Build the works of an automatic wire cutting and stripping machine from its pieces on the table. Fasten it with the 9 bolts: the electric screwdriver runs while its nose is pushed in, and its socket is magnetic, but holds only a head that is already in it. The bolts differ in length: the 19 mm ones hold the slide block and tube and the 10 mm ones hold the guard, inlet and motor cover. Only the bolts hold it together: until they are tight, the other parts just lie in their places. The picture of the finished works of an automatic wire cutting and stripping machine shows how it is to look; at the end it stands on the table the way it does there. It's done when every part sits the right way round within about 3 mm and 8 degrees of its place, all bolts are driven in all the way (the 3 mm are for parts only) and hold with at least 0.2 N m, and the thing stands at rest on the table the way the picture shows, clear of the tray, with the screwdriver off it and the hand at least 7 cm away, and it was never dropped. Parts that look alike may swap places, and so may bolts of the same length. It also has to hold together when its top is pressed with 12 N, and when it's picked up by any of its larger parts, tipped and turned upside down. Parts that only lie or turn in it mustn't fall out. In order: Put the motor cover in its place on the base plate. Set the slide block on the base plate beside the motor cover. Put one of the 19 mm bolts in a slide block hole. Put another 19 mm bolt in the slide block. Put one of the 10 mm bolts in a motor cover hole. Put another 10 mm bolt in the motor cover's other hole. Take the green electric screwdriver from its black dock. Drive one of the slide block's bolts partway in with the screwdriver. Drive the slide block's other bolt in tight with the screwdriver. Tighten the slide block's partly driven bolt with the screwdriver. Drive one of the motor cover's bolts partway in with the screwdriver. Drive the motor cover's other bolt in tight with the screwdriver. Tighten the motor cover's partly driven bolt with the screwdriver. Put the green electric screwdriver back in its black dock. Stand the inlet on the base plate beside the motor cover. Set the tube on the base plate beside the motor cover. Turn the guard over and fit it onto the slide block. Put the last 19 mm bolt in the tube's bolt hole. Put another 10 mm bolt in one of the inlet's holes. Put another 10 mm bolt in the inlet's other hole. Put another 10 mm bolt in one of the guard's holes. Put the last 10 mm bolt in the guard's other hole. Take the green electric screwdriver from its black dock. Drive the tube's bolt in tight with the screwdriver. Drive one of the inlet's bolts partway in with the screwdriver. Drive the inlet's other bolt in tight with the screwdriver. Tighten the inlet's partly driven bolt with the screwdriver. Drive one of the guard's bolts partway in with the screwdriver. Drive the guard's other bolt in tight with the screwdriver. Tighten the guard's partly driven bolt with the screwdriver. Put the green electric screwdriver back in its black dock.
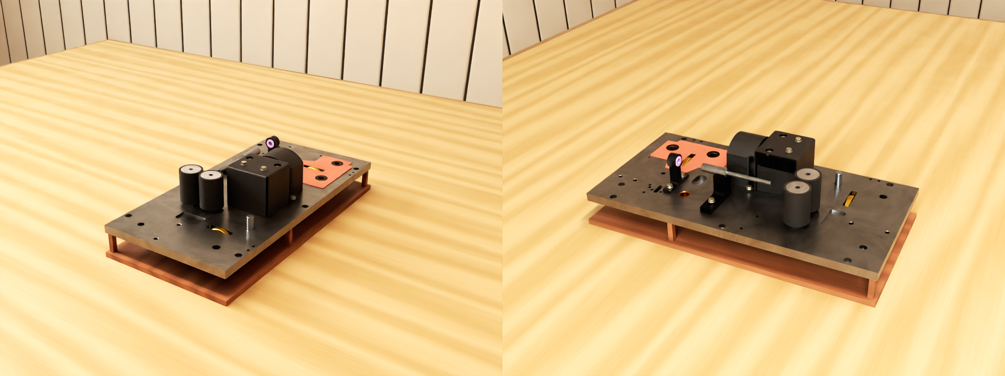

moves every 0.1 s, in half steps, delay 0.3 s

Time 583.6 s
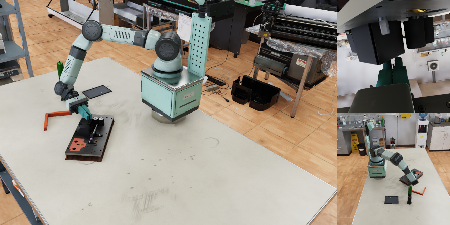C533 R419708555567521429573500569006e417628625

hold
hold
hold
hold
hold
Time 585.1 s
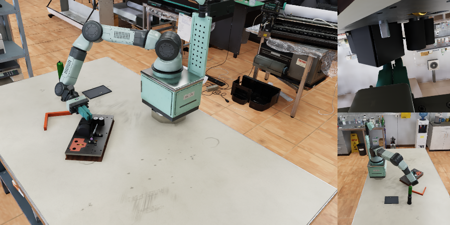C533 R419709555567520428573500568006e417629625

hold
hold
hold
hold
R500502500500500500515
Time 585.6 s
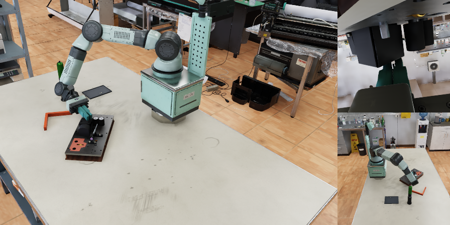C533 R419709555567521429573500569006e417629625

R500502500498500499506
hold
hold
hold
hold
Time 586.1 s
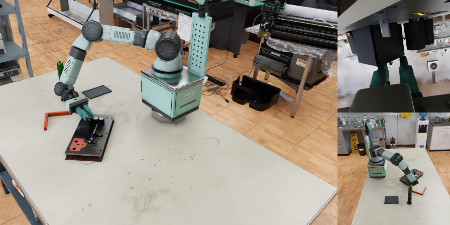C533 R419708555567520429573500569021e417629624

hold
hold
hold
R497498501
hold
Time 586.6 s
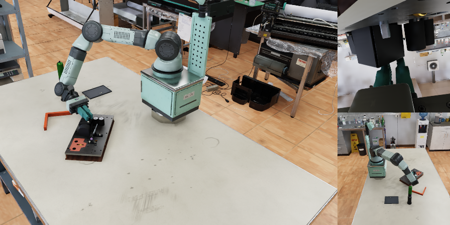C533 R419708555567520429573500569012e417629624

R501498498
hold
hold
hold
hold
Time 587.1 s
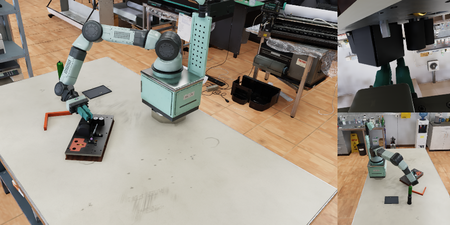C533 R419708555567521429573500569012e417629625

R500500500
hold
hold
hold
hold
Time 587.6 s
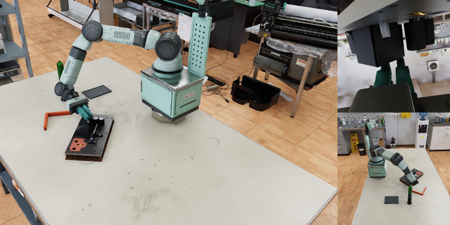C533 R419708555567520429573500569012e417629624

hold
hold
hold
hold
hold
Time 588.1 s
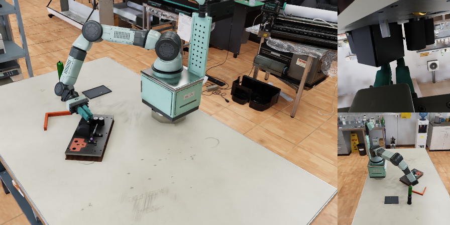C533 R419708555567520429573500569012e417629625

hold
R500502500500500500500
hold
hold
hold
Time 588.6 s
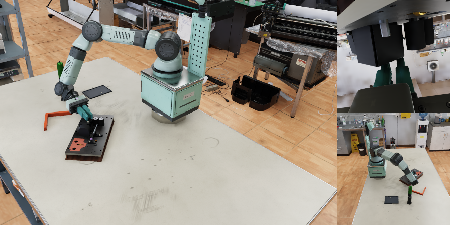C533 R419708555567520429573500569012e417629624

hold
hold
hold
hold
hold
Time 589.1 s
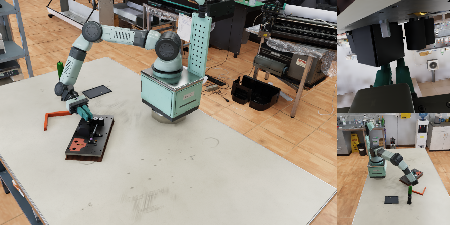C533 R419708555567520429573500569012e417629625

hold
hold
hold
hold
hold
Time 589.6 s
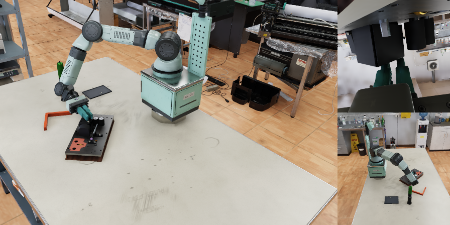C533 R419708555567520429573500569012e417629624

hold
hold
hold
hold
hold
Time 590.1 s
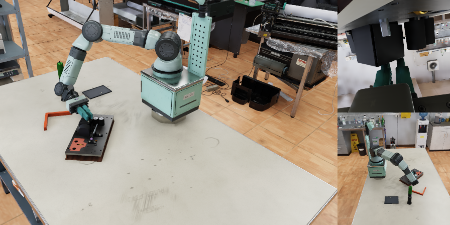C533 R419708555567520429573500569012e417629624

hold
hold
hold
hold
hold
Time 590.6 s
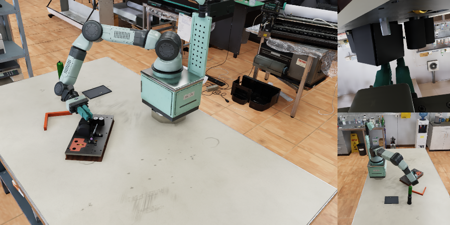C533 R419708555567521429573500569012e417629624

hold
hold
hold
hold
hold
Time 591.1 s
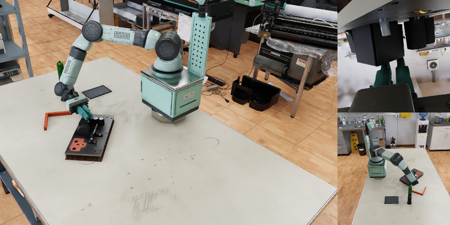C533 R419708555567519429573500569012e417629625

hold
hold
hold
hold
hold
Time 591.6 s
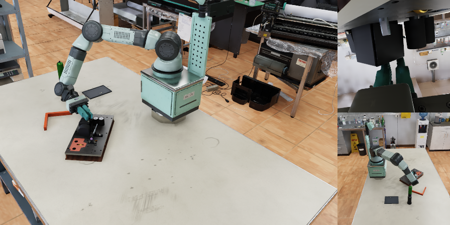C533 R419708555567519429573500569012e417629624

hold
hold
hold
hold
hold
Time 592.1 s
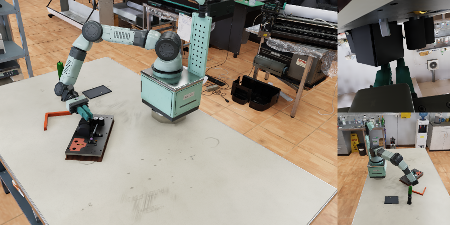C533 R419708555567519429573500569012e417629625

hold
hold
hold
hold
hold
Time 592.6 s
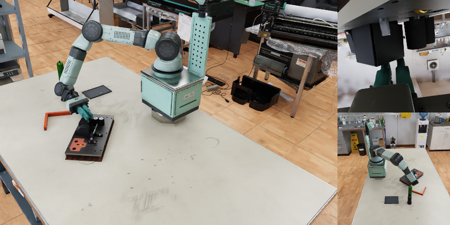C533 R419708555567520429573500569012e417629624

hold
hold
hold
hold
hold
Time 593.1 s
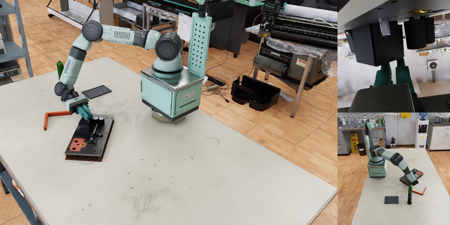C533 R419708555567520429573500569012e417629624

hold
hold
hold
hold
hold
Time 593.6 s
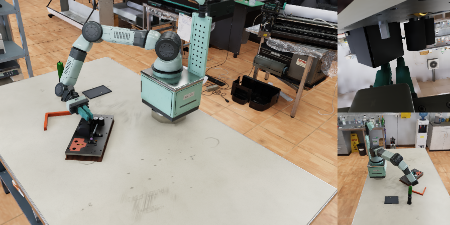C533 R419708555567519428573500568012e417630625

hold
R500500500
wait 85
R497500503
R494498506
R491492510
R488486513500500500503
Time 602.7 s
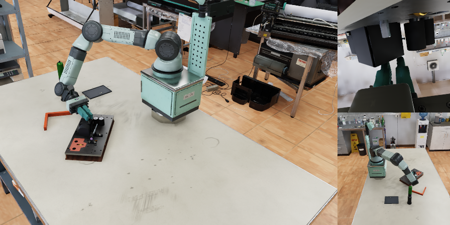C533 R419708555567520429573500569012e417629624

R484480516501500504500
R485476514505498510505
R489474509509494519500
R493476502512492529500
R499484496515488538500
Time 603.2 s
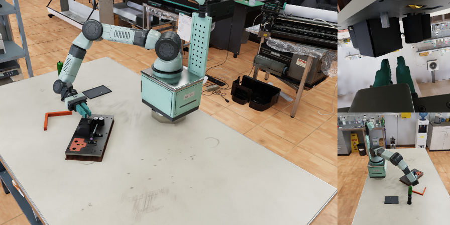C533 R417706558567521429573501569015e417627626

R504492489519486546504
R504498487520482548500
R504498489520480548500
R503498490520480548500
R504496489522478549504
